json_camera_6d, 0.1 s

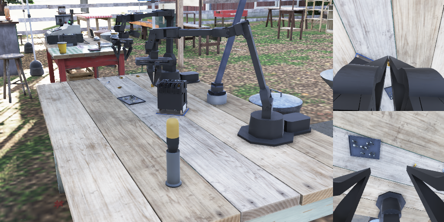R -240 -290 1891, -1 95 30, -69 -22 69, 66. L -54 -118 1459, -4 94 35, -98 3 -19, 2. Camera 525, -2 -95 -31
{"right": {"position": [-0.240, -0.290, 1.891], "rotation": [-0.723, 0.198, -0.661, -0.690, -0.222, 0.689], "gripper": 0.066}, "left": {"position": [-0.054, -0.118, 1.459], "rotation": [0.184, 0.352, -0.918, -0.982, 0.028, -0.186], "gripper": 0.002}}

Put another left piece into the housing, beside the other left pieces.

{"right": {"position": [-0.240, -0.290, 1.891], "rotation": [-0.724, 0.198, -0.661, -0.690, -0.222, 0.689], "gripper": 0.066}, "left": {"position": [-0.046, -0.137, 1.500], "rotation": [0.067, 0.343, -0.937, -0.997, -0.005, -0.073], "gripper": 0.000}}
